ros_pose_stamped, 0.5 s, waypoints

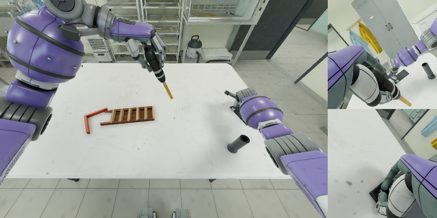R 628 -461 761, 2 -3 -100, 66 -75 4, 0, tips 17 35 106, 18 57 108, 6 43 75, -10 40 66. L 485 25 1138, 2 -42 -91, -10 90 -42, 22, tips 15 -25 125, 24 -62 125, 6 -61 126, -10 -43 56. Base. Head 0 50. Camera 164 0 1307, 64 0 -77, 0 -100 0
right_pose: {position: {x: 0.6276, y: -0.4614, z: 0.7606}, orientation: {x: 0.935, y: 0.354, z: 0.006, w: 0.017}}
right_gripper: {position: 0.0000}
right_thumb: {thumb_x: 0.0172, thumb_y: 0.0354, thumb_z: 0.1058}
right_index: {index_x: 0.0184, index_y: 0.0568, index_z: 0.1083}
right_middle: {middle_x: 0.0064, middle_y: 0.0431, middle_z: 0.0746}
right_ring: {ring_x: -0.0098, ring_y: 0.0403, ring_z: 0.0664}
left_pose: {position: {x: 0.4850, y: 0.0252, z: 1.1376}, orientation: {x: -0.052, y: 0.975, z: -0.214, w: 0.000}}
left_gripper: {position: 0.0220}
left_thumb: {thumb_x: 0.0149, thumb_y: -0.0246, thumb_z: 0.1247}
left_index: {index_x: 0.0237, index_y: -0.0622, index_z: 0.1251}
left_middle: {middle_x: 0.0057, middle_y: -0.0610, middle_z: 0.1257}
left_ring: {ring_x: -0.0098, ring_y: -0.0431, ring_z: 0.0556}
base: {forward: 0.0000, left: 0.0000, turn_left: 0.000}
head: {pan: 0.000, tilt: 0.873}

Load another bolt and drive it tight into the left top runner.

right_pose: {position: {x: 0.6270, y: -0.4628, z: 0.7549}, orientation: {x: 0.935, y: 0.353, z: 0.005, w: 0.018}}
right_gripper: {position: 0.0004}
right_thumb: {thumb_x: 0.0175, thumb_y: 0.0402, thumb_z: 0.1060}
right_index: {index_x: 0.0187, index_y: 0.0505, index_z: 0.1074}
right_middle: {middle_x: 0.0063, middle_y: 0.0432, middle_z: 0.0747}
right_ring: {ring_x: -0.0098, ring_y: 0.0403, ring_z: 0.0665}
left_pose: {position: {x: 0.4853, y: 0.0250, z: 1.1382}, orientation: {x: -0.053, y: 0.975, z: -0.214, w: 0.000}}
left_gripper: {position: 0.0068}
left_thumb: {thumb_x: 0.0165, thumb_y: -0.0470, thumb_z: 0.1186}
left_index: {index_x: 0.0214, index_y: -0.0520, index_z: 0.1213}
left_middle: {middle_x: 0.0058, middle_y: -0.0490, middle_z: 0.1198}
left_ring: {ring_x: -0.0098, ring_y: -0.0431, ring_z: 0.0557}
base: {forward: -0.0001, left: 0.0000, turn_left: 0.000}
